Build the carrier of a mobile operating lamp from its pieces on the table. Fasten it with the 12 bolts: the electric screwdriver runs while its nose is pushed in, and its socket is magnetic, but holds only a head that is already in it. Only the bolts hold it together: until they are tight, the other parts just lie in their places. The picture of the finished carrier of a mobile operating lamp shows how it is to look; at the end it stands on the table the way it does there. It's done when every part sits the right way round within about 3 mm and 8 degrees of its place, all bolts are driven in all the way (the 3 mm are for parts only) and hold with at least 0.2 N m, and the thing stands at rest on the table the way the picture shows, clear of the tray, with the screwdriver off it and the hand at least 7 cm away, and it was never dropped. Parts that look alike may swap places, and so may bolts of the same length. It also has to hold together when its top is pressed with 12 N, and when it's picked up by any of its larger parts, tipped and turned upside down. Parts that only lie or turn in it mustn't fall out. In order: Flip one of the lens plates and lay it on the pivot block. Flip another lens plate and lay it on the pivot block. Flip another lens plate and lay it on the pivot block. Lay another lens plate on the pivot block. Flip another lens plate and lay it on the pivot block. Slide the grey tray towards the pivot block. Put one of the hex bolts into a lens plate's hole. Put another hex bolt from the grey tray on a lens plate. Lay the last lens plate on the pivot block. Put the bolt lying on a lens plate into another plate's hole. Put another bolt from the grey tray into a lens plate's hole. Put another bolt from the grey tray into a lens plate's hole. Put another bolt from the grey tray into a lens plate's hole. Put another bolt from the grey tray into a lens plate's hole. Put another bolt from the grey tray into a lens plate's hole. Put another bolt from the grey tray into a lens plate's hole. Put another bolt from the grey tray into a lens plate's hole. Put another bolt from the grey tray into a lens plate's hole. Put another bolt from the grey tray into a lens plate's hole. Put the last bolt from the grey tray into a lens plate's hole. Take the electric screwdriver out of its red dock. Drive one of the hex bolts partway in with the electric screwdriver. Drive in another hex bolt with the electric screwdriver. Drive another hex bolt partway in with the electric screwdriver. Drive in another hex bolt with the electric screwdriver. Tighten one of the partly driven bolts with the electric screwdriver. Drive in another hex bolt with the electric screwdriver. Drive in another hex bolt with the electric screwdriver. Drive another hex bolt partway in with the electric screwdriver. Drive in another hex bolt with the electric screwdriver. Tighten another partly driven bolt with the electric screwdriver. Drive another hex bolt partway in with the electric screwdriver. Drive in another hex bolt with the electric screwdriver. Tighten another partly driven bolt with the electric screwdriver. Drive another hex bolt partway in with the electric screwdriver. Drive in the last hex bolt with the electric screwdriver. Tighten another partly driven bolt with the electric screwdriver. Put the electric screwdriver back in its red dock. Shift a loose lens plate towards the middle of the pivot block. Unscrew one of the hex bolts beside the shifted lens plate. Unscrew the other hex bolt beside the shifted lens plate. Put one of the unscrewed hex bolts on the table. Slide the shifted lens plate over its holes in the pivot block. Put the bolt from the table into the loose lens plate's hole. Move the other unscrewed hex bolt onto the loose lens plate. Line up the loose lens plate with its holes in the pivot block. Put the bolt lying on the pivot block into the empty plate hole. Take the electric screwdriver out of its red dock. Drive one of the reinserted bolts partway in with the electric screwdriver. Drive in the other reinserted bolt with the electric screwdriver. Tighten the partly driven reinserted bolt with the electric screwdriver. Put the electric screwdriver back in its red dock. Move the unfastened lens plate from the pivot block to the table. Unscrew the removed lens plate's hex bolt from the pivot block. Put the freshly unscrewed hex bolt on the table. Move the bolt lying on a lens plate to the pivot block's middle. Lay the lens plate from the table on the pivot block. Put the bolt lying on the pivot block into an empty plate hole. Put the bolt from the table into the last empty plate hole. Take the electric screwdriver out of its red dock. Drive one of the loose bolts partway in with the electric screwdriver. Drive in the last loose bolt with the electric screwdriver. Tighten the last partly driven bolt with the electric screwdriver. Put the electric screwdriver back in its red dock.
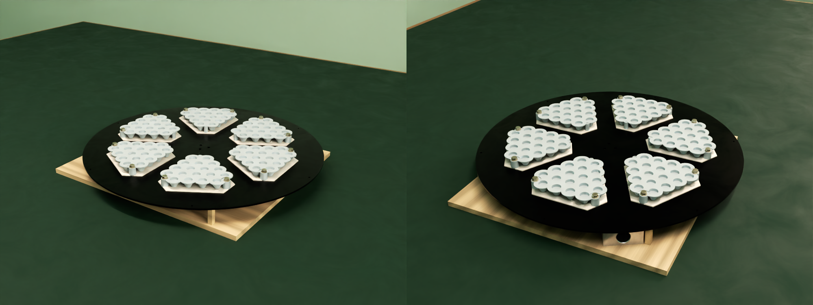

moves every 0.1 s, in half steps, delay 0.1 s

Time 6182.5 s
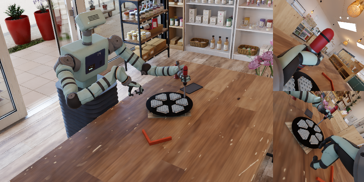C529 R484713618502600501598498521018t514518591i514560592m505536562e400692578 L559708643437497422422502563000t530445584i516470560m505471559e503720729

L497500500t499496498
hold
L496498501t499497499
L496500501
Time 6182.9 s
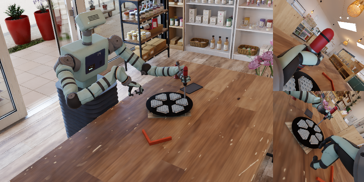C529 R484713618502600501598498521018t514518591i514560592m505536562e400692578 L558709642437497422422502563000t530445585i517470560m505471559e503720729

L497494500
hold
hold
hold
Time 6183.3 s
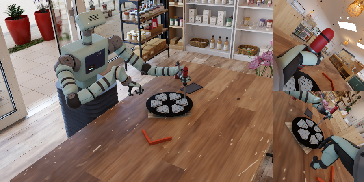C529 R484713618502600501598498521018t514518591i514560592m505536562e400692578 L558708642437497422422502563000t530445585i517470560m505471559e503720729

hold
hold
hold
hold
hold
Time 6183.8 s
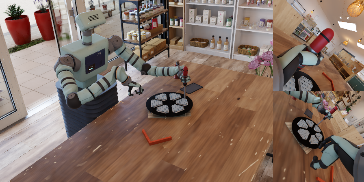C529 R484713618502600501598498521018t514518591i514560592m505536562e400692578 L558708642437497422422501563000t530445585i517470560m505471559e503720729

hold
Lt498497499
hold
Lm499491488
Lt498496498
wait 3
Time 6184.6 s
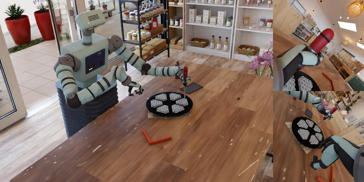C529 R484713618502600501598498521018t514518591i514560592m505536562e400692578 L558708642437497422422501563000t530445586i516470560m504471559e503720729

Lm500491488
Li502493485
Lm501491488
hold
Lt499496497
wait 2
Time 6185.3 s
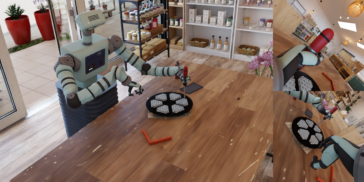C529 R484713618502600501598498521018t514518591i514560592m505536562e400692578 L558708642437497422422501563000t530445586i517470560m505471559e503720729

hold
hold
hold
Lt498496498
